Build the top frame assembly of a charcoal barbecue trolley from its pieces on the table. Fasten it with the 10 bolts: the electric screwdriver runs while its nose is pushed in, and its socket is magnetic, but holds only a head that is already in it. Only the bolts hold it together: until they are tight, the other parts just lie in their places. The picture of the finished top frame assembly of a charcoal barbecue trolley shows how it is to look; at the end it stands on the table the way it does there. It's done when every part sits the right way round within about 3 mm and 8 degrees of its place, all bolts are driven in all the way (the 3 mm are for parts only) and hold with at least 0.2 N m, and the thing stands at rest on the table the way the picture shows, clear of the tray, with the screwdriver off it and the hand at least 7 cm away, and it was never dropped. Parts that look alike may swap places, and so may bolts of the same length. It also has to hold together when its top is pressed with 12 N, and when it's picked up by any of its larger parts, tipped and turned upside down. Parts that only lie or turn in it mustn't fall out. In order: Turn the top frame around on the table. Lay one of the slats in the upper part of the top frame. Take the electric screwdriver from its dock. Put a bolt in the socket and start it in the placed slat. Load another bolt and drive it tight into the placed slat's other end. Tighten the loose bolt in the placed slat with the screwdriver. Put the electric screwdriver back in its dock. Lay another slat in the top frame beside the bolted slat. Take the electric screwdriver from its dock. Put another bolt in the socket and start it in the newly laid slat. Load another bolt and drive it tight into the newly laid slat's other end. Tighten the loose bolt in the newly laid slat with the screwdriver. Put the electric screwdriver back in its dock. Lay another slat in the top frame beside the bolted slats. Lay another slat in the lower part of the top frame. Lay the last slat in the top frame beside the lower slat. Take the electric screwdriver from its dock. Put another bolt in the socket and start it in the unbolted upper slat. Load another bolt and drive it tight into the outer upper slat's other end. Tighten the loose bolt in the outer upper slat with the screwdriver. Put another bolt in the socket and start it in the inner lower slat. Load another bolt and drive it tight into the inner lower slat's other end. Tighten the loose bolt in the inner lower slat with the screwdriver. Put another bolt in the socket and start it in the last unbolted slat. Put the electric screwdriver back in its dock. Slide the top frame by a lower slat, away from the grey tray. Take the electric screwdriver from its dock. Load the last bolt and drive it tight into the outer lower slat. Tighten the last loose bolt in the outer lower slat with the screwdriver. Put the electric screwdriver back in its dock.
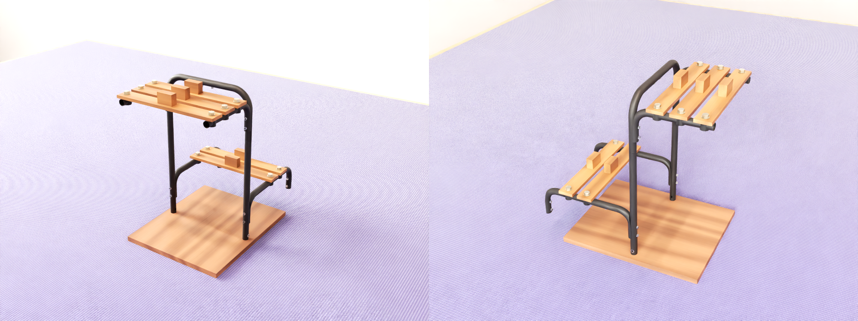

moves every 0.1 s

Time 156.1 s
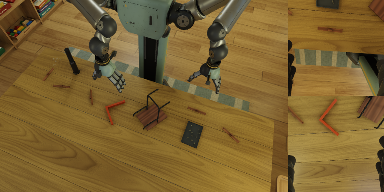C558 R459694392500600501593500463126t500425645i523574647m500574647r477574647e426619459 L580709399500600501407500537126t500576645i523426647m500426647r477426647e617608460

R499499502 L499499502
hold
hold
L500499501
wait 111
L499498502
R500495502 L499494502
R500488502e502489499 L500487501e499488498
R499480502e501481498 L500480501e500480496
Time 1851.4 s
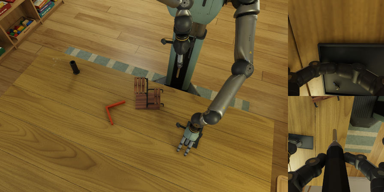C558 R548689421510599500519498598022t500478644i523577645m500518645r477578645e477597453 L566784349493599490551512585000t500509627i523419643m500494629r477418643e622687405

L500504501r500502501
L500506500500499499500
Lt500498501
L501506501
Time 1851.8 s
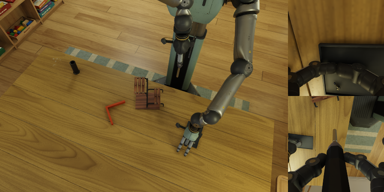C558 R548689421510599500519498598022t500478644i523577645m500518645r477578645e477597453 L565784349494599489551513585000t500509626i523419644m500494629r477418643e621686405

hold
hold
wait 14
L501505501
L501502501
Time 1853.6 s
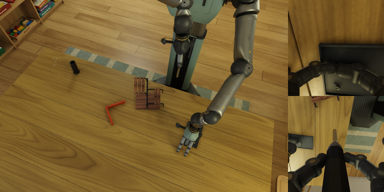C558 R548689421510599500519498598022t500478644i523577645m500518645r477578645e477598453 L565784349494599489551513585000t500509626i523419644m500494629r477419643e621687405

L501497502500501500500
L501491502500502499500
L501485502500506499500t500498499
L500481502500512498500
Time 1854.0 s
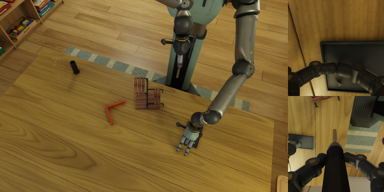C558 R548689421510599500519498598022t500478644i523577645m500518645r477578645e477597453 L566781349494599489555512583000t500509628i523420644m500494629r477419644e623686405

L501485502500518497500t500497499
L500490502500523497500
L500494501500525497500
L500496501499526497500m500504498
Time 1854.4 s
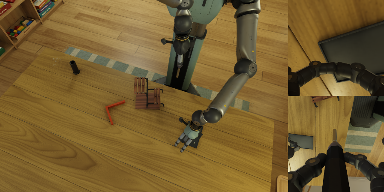C558 R548689421510599500519498598022t500478644i523577645m500518645r477578645e477597453 L566776349495599491578510561000t500508628i523420644m500494630r477419644e623682402

L499497501499527497500
L500497502500527497500
L500496501500526498500t500498498
L500497501500526498500
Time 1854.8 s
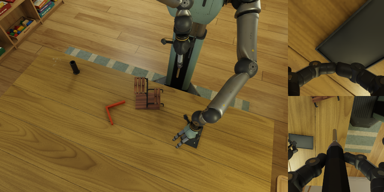C558 R548689421510599500519498598022t500478644i523577645m500518645r477578645e477597453 L566775349495600492596507526000t500508628i523420644m500494630r477419644e622679401

L500498501500527497500m500504498
L500497501500527497500
L500497502500526498500
L499497502500526498500t500497498
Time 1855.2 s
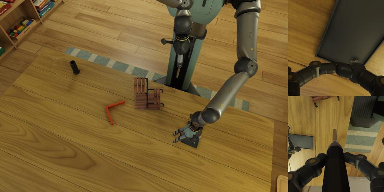C558 R548689421510599500519498598022t500478644i523577645m500518645r477578645e477597453 L566775349496600494599503486000t500508628i523420644m500494630r477419644e620676399

L500497501500526498500
L500497501500526498500
L500497501500526498500m500503499
L500498502500526498500
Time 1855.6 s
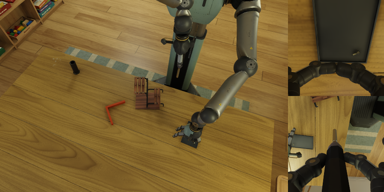C558 R548689421510599500519498598022t500478644i523577645m500518645r477578645e477597453 L566774349497600496586500449000t500508628i523420644m500494630r477419644e618674398

L500498502500527498500
L500498502500526499500
L500498501500526499500
L500498501500526498500
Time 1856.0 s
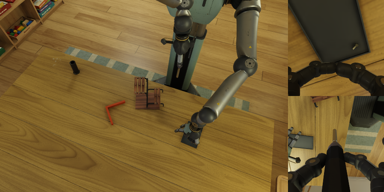C558 R548689421510599500519498598022t500478644i523577645m500518645r477578645e477597453 L566774349498600497559499419000t500508628i523420644m500494630r477419644e617671397

L500498502501527498500
L500498503501527499500
L500497502500526499500
L500497501500527499500
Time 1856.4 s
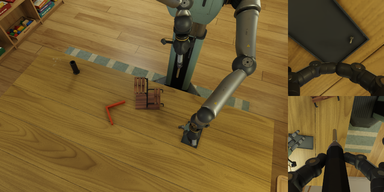C558 R548689421510599500519498598022t500478644i523577645m500518645r477578645e477597453 L566774349499600499523499403000t500508628i523420644m500494630r477419644e614669396

L500498501501526499500
L501498501501524499500
L500498502501520500500
L500498502500514500500
